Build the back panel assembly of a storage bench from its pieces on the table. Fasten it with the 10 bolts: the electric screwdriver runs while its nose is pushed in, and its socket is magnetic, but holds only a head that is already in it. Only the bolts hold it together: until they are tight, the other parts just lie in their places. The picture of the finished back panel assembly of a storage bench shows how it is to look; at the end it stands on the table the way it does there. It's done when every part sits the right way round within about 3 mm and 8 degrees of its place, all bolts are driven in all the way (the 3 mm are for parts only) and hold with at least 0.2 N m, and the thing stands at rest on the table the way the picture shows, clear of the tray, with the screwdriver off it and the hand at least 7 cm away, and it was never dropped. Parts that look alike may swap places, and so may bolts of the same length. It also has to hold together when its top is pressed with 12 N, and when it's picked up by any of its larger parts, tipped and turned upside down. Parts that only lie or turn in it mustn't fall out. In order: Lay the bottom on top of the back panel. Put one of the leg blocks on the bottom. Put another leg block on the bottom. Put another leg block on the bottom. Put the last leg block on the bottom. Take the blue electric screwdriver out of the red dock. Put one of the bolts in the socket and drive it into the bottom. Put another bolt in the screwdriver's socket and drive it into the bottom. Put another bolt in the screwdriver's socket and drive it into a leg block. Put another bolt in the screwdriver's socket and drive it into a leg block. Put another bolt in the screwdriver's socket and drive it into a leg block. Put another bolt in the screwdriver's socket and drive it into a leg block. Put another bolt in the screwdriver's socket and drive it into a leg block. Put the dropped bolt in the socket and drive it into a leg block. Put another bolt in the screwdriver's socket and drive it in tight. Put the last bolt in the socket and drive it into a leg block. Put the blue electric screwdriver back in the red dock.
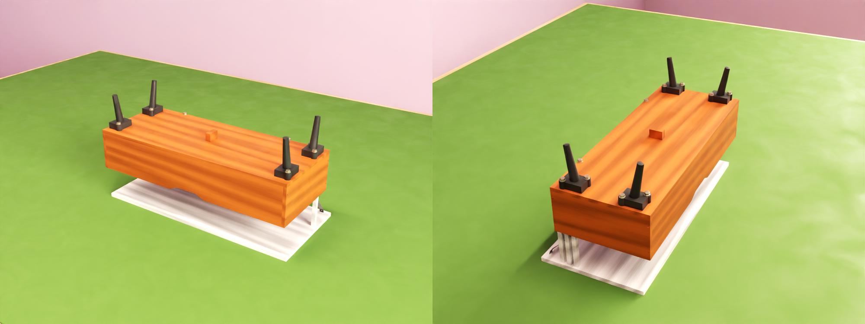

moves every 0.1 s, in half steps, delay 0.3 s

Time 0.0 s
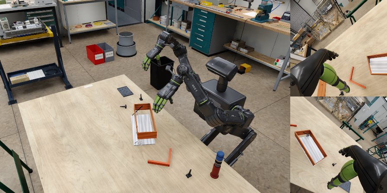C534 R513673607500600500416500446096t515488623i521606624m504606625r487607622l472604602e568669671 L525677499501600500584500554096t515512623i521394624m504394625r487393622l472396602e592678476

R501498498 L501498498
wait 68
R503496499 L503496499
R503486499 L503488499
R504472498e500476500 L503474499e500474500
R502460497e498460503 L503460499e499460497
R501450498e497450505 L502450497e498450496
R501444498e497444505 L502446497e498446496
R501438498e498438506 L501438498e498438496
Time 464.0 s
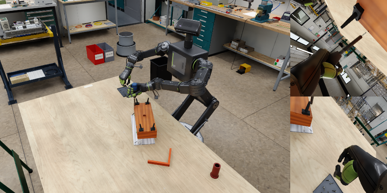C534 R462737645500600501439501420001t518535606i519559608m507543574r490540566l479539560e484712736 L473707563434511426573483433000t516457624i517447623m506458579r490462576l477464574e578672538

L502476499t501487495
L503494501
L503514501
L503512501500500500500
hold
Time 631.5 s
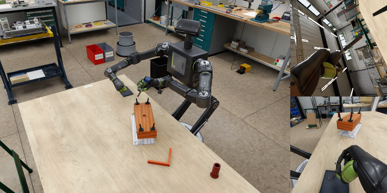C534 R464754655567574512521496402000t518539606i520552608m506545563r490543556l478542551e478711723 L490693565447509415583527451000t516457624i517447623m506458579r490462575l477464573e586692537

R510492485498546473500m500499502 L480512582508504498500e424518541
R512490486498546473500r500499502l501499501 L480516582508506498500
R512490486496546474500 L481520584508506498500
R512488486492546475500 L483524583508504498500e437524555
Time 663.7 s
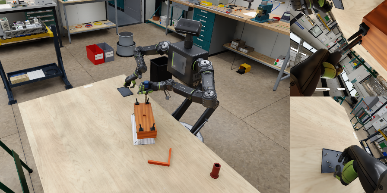C534 R467758669496600500400496498002t518535606i518559608m506543574r490540566l479539559e486705746 L490709578417513445553485416000t516457624i517447623m506458579r490462575l477463573e598689534

hold
hold
hold
L503506501
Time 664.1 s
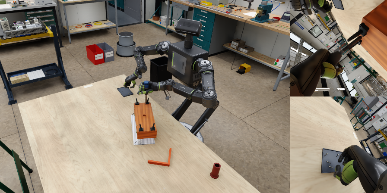C534 R467758669496600500400496498002t518535606i518559608m506543574r490540566l479539559e486705746 L490710578417513445553485416000t516457624i517447623m506458579r490462575l477463573e598689534

hold
hold
hold
hold
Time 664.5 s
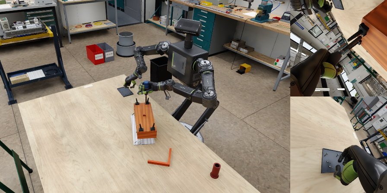C534 R467758669496600500400496498002t518535606i518559608m506543574r490540566l479539559e486705746 L490710578417513445553485416000t516457624i517447623m506458579r490462575l477463573e598689534

hold
L503506501
hold
hold
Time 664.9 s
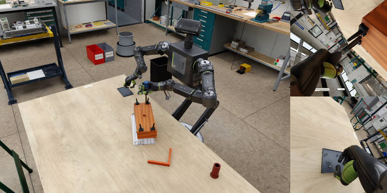C534 R467758669496600500400496498002t518535606i518559608m506543574r490540566l479539559e486705746 L490710578417513445553485416000t516457624i517447623m506458579r490462575l477463573e598689534

hold
hold
L503506501
hold
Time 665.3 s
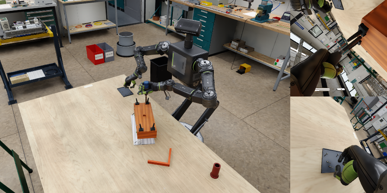C534 R467758669496600500400496498002t518535606i518559608m506543574r490540566l479539559e486705746 L490710578417513445553485416000t516457624i517447623m506458579r490462575l477463573e598690534

hold
hold
hold
hold
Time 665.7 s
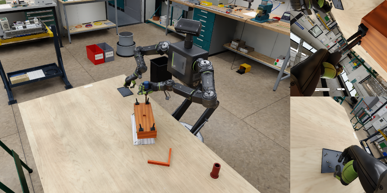C534 R467758669496600500400496498002t518535606i518559608m506543574r490540566l479539559e486705746 L490710578417513445553485416000t516457624i517447623m506458579r490462575l477463573e598690534

L503506501
hold
hold
hold
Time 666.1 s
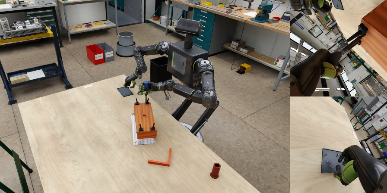C534 R467758669496600500400496498002t518535606i518559608m506543574r490540566l479539559e486705746 L490710578417513445553485416000t516457624i517447623m506458579r490462575l477463573e598690534

hold
hold
hold
hold
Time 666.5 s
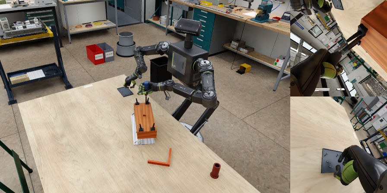C534 R467758669496600500400496498002t518535606i518559608m506543574r490540566l479539559e486705746 L490710578417513445553485416000t516457624i517447623m506458579r490462575l477463573e598690534

hold
L503506501
hold
hold
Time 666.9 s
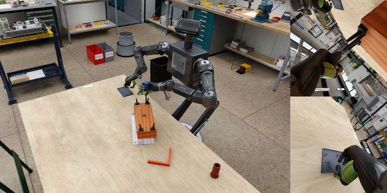C534 R467758669496600500400496498002t518535606i518559608m506543574r490540566l479539559e486705746 L490710578417513445553485416000t516457624i517447623m506458579r490462575l477463573e598690534

hold
hold
hold
L501506502
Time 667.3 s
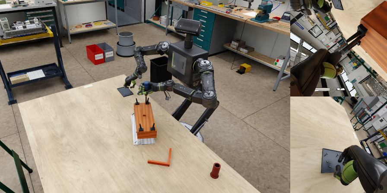C534 R467758669496600500400496498002t518535606i518559608m506543574r490540566l479539559e486705746 L490711578417513445553485416000t516457624i517447623m506458579r490462575l477463573e598690534

hold
hold
hold
hold
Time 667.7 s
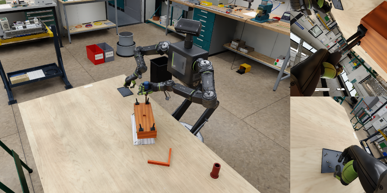C534 R467758669496600500400496498002t518535606i518559608m506543574r490540566l479539559e486705746 L490711578417513445553485416000t516457624i517447623m506458579r490462575l477463573e598690534

hold
hold
hold
hold
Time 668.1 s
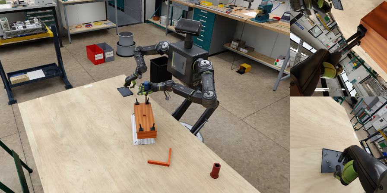C534 R467758669496600500400496498002t518535606i518559608m506543574r490540566l479539559e486705746 L490711578417514445553485416000t516457624i517447623m506458579r490462575l477463573e598690534

L501506502
hold
hold
hold
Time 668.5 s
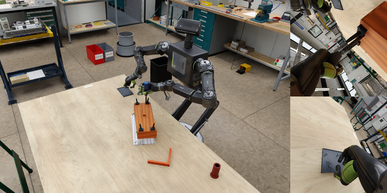C534 R467758669496600500400496498002t518535606i518559608m506543574r490540566l479539559e486705746 L490711578417513445553485416000t516457624i517447623m506458579r490462575l477464573e598690534

hold
hold
hold
hold
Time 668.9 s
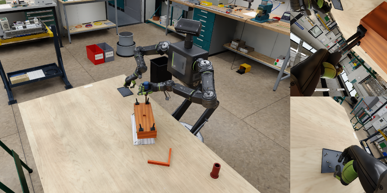C534 R467758669496600500400496498002t518535606i518559608m506543574r490540566l479539559e486705746 L490711578417514446553485416000t516457624i517447623m506458579r490462575l477464573e598690534

hold
hold
hold
hold
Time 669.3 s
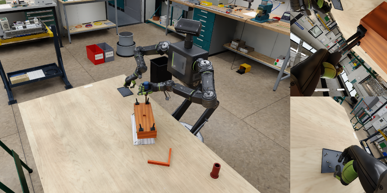C534 R467758669496600500400496498002t518535606i518559608m506543574r490540566l479539559e486705746 L490711578417514446553485416000t516457624i517447623m506458579r490462575l477464573e598690534

hold
hold
hold
hold
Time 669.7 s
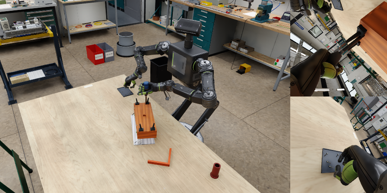C534 R467758669496600500400496498002t518535606i518559608m506543574r490540566l479539559e486705746 L490711578417514446553485416000t516457624i517447623m506458579r490462575l477464573e598690534

hold
hold
hold
hold
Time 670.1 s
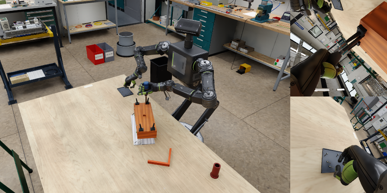C534 R467758669496600500400496498002t518535606i518559608m506543574r490540566l479539559e486705746 L490711578417514446553485416000t516457624i517447623m506458579r490462575l477464573e598690534

hold
hold
hold
hold
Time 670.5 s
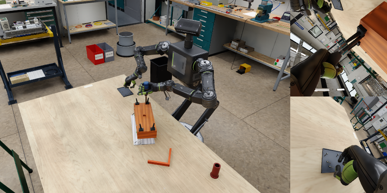C534 R467758669496600500400496498002t518535606i518559608m506543574r490540566l479539559e486705746 L490711578417514446553485416000t516457624i517447623m506458579r490462575l477464573e598690534

hold
hold
hold
hold
